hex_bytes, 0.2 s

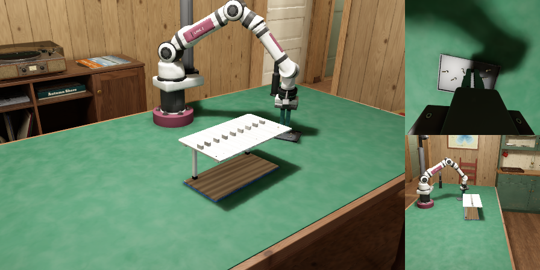R 316 554 1280, 4 99 13, 94 0 -35, 6. Camera 570, 0 41 91, 100 0 0

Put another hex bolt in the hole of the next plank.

7FE8027B2800800800FF3
